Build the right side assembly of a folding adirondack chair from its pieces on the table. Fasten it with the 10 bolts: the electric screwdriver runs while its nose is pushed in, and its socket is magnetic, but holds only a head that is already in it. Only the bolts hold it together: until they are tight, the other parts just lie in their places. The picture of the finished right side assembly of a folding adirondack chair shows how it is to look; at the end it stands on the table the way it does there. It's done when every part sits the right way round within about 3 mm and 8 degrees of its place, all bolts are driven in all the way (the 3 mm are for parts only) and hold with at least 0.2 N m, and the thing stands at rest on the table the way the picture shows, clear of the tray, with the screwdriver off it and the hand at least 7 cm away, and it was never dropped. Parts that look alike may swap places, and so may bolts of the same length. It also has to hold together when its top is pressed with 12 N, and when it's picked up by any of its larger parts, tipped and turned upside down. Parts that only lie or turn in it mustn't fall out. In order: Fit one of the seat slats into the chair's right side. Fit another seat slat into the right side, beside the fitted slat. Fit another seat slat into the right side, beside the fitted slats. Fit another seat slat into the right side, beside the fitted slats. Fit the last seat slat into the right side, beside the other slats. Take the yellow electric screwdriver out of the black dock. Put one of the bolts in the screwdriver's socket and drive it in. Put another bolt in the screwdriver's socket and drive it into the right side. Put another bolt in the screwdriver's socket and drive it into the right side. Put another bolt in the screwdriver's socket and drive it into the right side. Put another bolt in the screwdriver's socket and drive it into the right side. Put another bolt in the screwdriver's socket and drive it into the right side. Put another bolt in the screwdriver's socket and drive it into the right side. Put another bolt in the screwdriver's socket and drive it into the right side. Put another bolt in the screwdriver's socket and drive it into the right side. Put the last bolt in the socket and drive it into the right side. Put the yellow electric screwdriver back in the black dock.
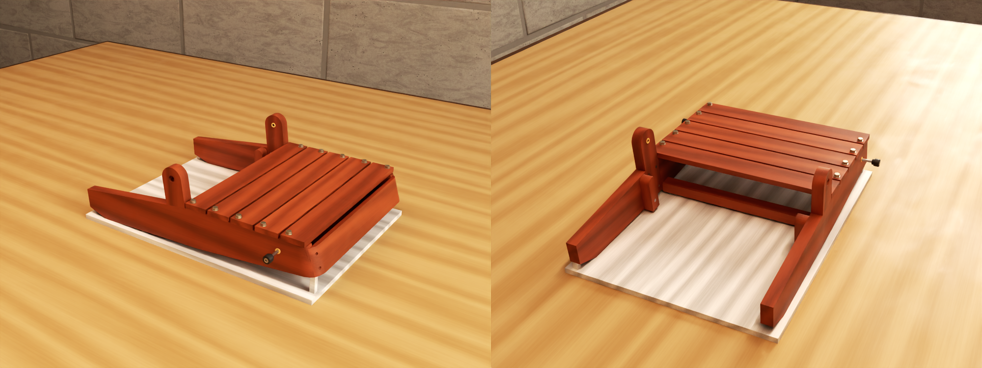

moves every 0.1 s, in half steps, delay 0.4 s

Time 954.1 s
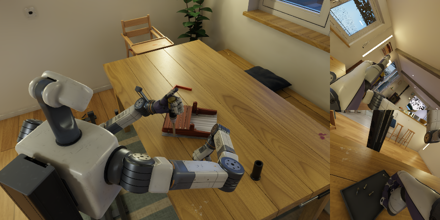C539 R528761445504598480402500479000t518541605i519554607m507545563r490543556l478542551e543692387 L498657442529476407411529465000t568406580i522451587m505456582r489458579l471454575e392717468

R500480500
R500490500
hold
hold
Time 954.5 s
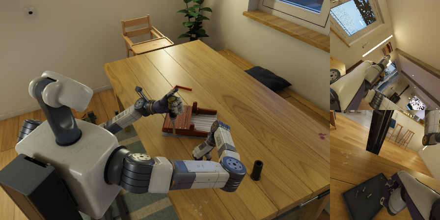C539 R528755445504598480402500479000t518541605i519554607m507545563r490543556l478542551e544689386 L498657442529476407411529465000t568406580i522451587m505456582r489458579l471454575e392717468

hold
hold
hold
hold
